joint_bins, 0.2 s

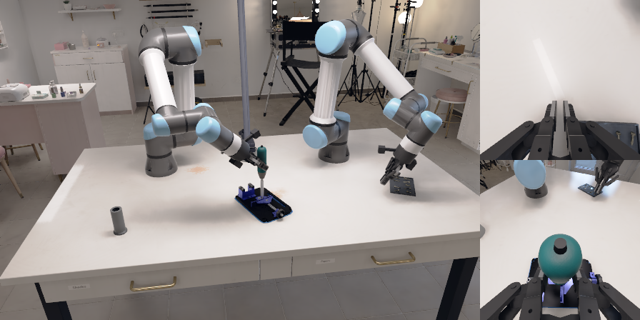R joints 13 10 113 111 43 -107, 437 -12 182, -31 67 -67, 90 43 0, 35. L joints -39 5 126 108 79 26, 434 493 75, -18 -38 -91, -92 39 1, 10. Camera 1625 -210 785, -89 9 -44, 12 99 -3

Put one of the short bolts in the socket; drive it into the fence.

128 128 128 128 128 128 75 114 121 139 153 142 120 30
